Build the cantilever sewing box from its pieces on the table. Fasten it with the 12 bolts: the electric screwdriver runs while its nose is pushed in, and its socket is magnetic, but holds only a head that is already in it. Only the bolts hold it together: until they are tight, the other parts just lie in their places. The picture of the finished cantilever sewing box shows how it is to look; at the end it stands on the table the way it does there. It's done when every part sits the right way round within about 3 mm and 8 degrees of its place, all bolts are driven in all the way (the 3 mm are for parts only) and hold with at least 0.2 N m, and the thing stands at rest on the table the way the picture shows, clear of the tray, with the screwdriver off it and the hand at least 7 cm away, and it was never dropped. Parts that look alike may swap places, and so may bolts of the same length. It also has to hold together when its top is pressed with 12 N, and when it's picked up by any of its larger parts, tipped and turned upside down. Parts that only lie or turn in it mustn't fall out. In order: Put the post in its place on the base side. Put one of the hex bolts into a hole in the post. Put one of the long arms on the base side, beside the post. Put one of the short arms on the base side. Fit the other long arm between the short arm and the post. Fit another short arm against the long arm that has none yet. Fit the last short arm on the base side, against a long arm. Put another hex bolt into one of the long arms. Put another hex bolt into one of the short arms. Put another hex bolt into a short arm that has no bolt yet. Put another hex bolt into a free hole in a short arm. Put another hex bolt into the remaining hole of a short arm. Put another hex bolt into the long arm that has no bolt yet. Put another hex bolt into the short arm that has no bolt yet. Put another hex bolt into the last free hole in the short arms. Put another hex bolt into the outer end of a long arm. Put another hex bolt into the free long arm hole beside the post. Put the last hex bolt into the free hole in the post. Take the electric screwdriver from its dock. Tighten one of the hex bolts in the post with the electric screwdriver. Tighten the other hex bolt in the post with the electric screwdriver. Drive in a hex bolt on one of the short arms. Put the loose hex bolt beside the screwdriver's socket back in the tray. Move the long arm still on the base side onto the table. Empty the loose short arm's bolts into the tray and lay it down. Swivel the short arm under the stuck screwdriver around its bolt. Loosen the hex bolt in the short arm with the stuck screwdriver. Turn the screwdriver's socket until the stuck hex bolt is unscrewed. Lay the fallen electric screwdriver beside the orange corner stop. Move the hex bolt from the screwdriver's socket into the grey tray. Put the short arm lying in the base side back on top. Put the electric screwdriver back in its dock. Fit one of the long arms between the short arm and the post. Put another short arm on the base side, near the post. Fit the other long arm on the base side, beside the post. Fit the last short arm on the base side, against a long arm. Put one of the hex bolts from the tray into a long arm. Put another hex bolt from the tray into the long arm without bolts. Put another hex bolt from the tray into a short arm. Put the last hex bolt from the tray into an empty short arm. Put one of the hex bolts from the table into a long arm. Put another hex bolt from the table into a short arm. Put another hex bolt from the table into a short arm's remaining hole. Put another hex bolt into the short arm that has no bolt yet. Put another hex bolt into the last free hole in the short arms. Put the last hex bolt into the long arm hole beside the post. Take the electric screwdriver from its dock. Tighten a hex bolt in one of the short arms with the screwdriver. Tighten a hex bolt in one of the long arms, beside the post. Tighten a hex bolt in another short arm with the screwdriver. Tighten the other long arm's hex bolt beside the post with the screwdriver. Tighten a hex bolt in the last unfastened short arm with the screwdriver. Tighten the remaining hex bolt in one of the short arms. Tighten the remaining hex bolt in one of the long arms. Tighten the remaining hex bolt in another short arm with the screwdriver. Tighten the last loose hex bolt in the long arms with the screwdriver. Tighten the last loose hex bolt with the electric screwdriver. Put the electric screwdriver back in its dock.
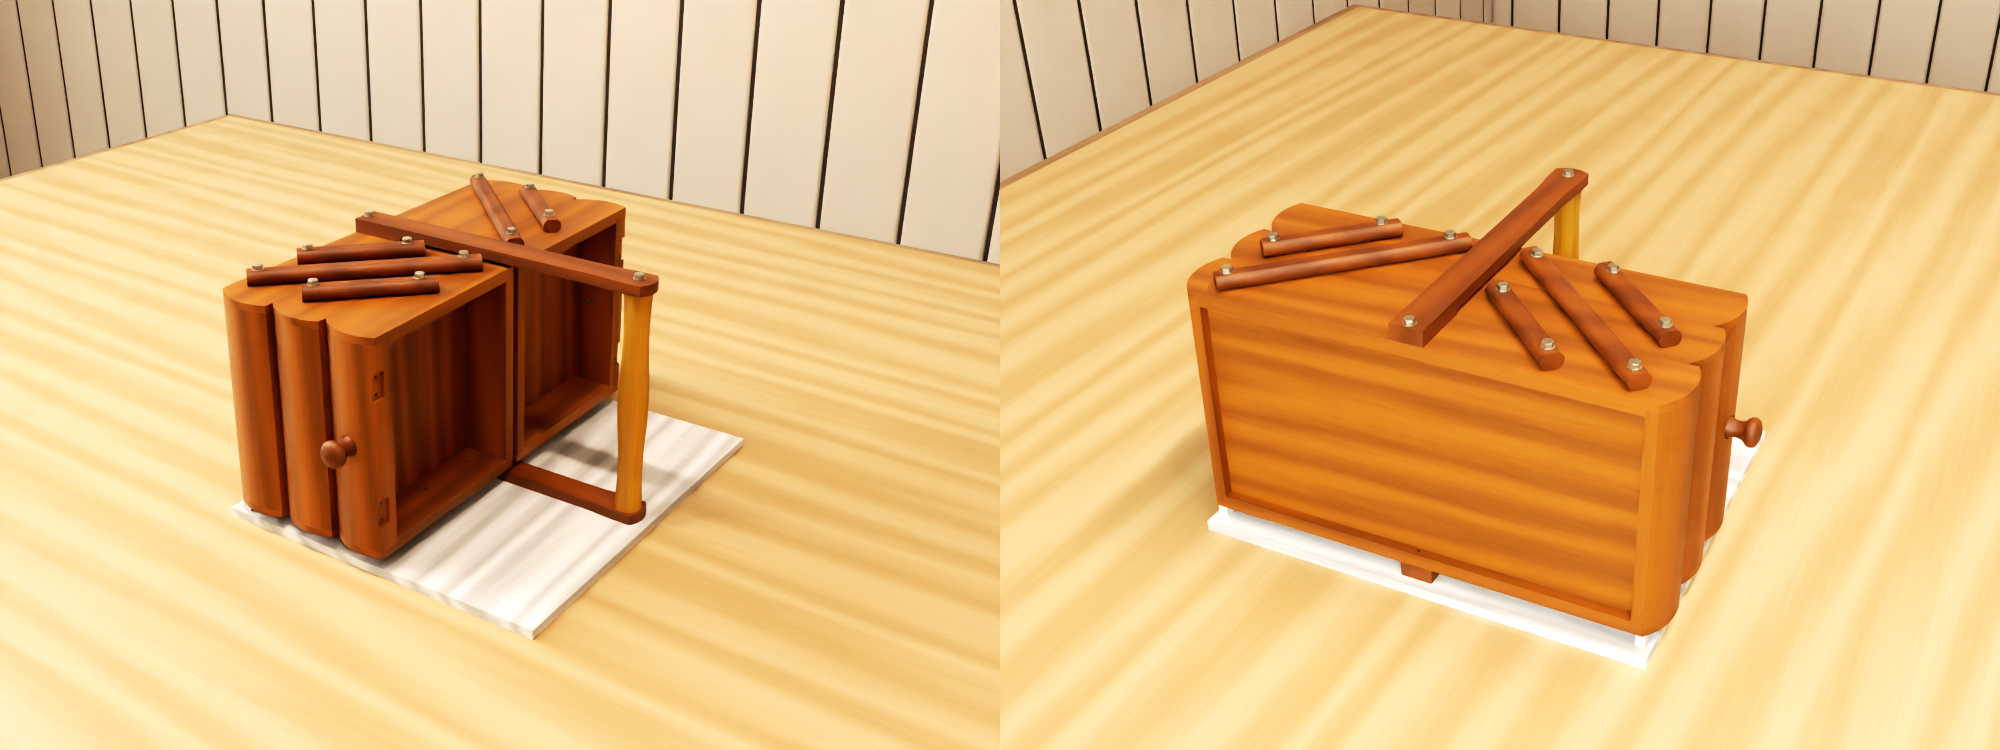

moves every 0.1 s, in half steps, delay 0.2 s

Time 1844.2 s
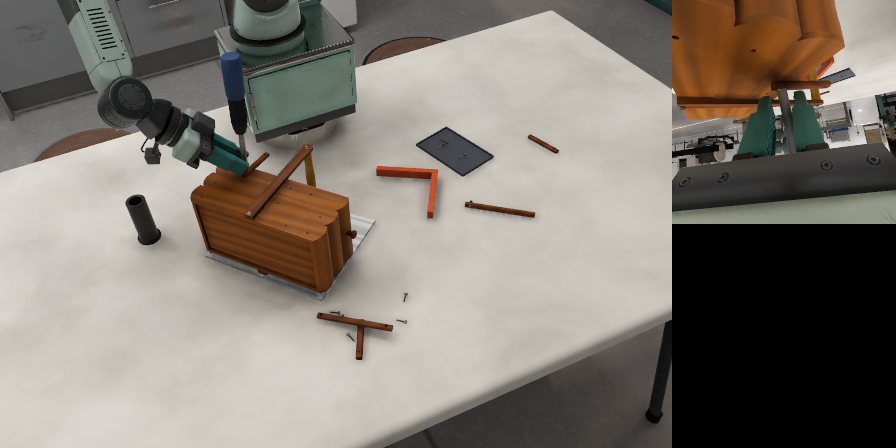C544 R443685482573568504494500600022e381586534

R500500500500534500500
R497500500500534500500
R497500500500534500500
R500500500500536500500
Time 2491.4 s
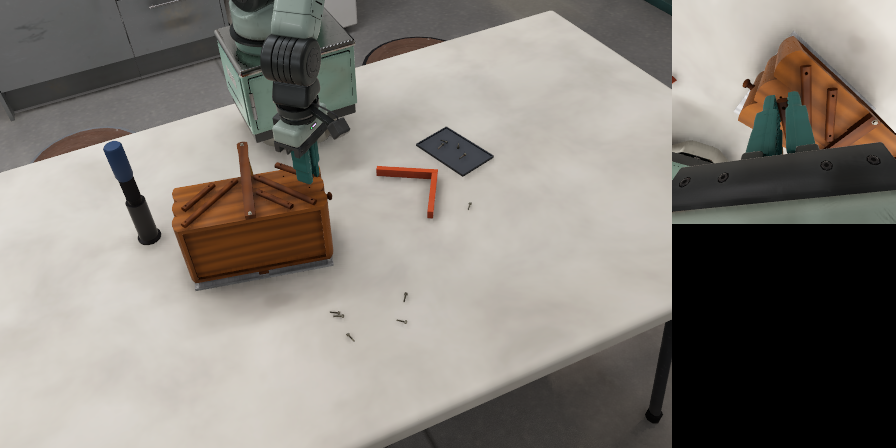C544 R472686471500600500445500417011e488566523

R499512501
R500504500
hold
hold
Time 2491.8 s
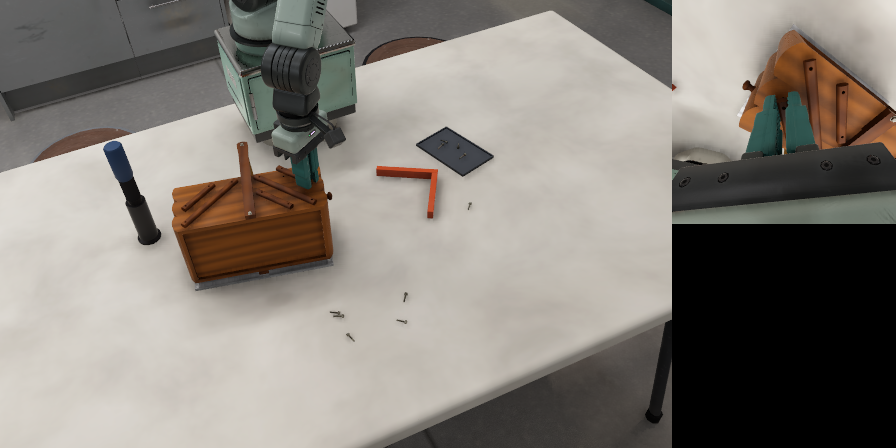C544 R472689472500600500443500418011e489567521

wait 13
R500506500
R500510500499502499500
R500510500
R501510501500500500500
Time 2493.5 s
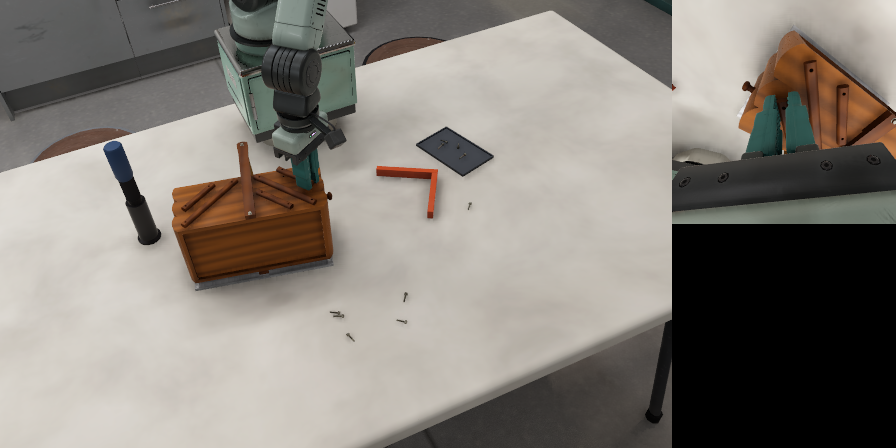C544 R472690472500600500443500418011e489568521

R501510501
R500508500
R500500500
hold
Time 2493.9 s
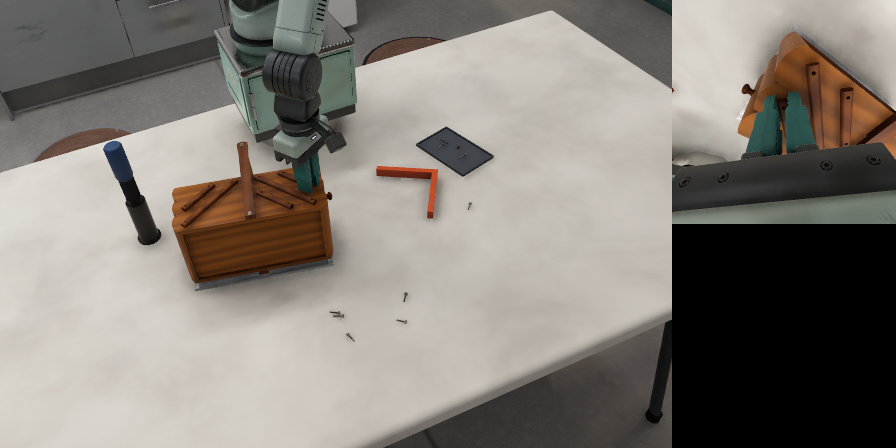C544 R472692472500600500443500418011e489569519

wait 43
R500500500500500500514
R500500500500500500504
hold
hold
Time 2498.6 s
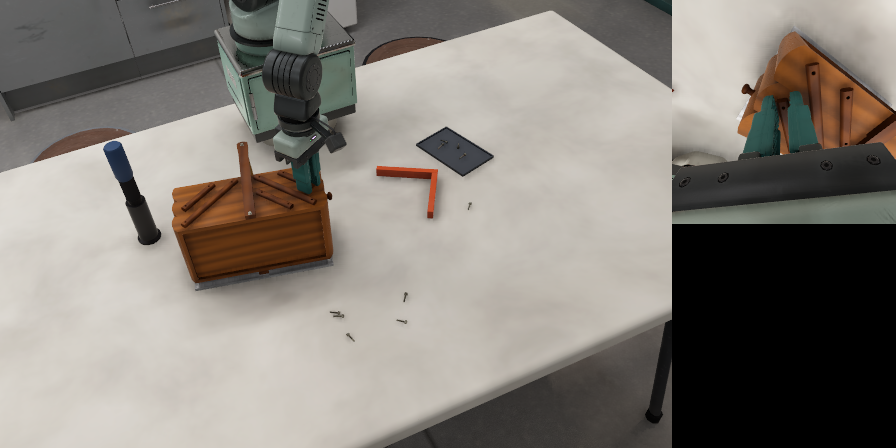C544 R472692472500600500443500418025e489569520

hold
hold
R500492500
R500476500
R515460505497494497500
